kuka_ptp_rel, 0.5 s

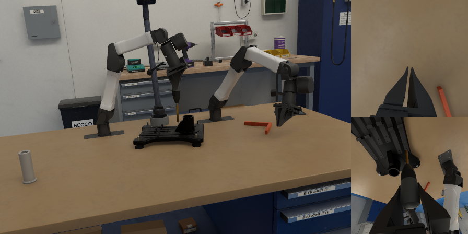R joints 67 19 57 81 90 0, 207 53 991, 15 36 -92, -93 38 0, 37. L joints -28 36 73 64 67 85, 504 418 840, 28 -30 -91, -91 -40 -14, 7. Camera 1686 -300 1251, -94 22 -26, 24 97 -6

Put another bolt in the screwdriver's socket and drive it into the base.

R: GRIP(27.5)
L: PTP_REL {A1 -11.24, A2 0.98, A3 -1.27, A4 1.91, A5 5.55, A6 2.69}
L: GRIP(7.0)
